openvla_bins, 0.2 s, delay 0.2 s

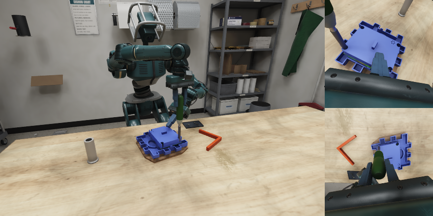R 75 -22 702, 2 93 36, -89 18 -42, 30. L 34 86 834, -57 77 -27, -66 -25 70, 0. Base. Camera 466, -2 -94 -35

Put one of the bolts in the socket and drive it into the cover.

128 130 129 128 128 128 0 128 134 131 128 128 128 0 128 128 128
